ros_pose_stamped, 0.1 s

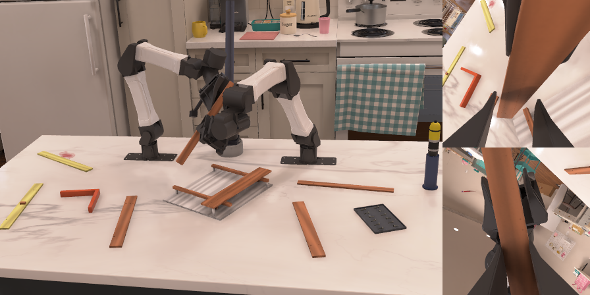R 286 9 1027, 90 37 -22, -42 61 -68, 26. L 333 -13 977, -35 -78 -52, -39 63 -68, 40. Camera 2036 417 1634, -90 -20 -38, -19 98 -6
right_pose: {position: {x: 0.2858, y: 0.0089, z: 1.0272}, orientation: {x: -0.428, y: 0.653, z: -0.118, w: 0.613}}
right_gripper: {position: 0.0258}
left_pose: {position: {x: 0.3326, y: -0.0133, z: 0.9769}, orientation: {x: 0.100, y: -0.866, z: 0.420, w: 0.253}}
left_gripper: {position: 0.0398}

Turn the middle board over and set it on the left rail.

right_pose: {position: {x: 0.2856, y: 0.0093, z: 1.0270}, orientation: {x: -0.428, y: 0.654, z: -0.116, w: 0.613}}
right_gripper: {position: 0.0212}
left_pose: {position: {x: 0.3326, y: -0.0133, z: 0.9769}, orientation: {x: 0.100, y: -0.866, z: 0.421, w: 0.253}}
left_gripper: {position: 0.0265}
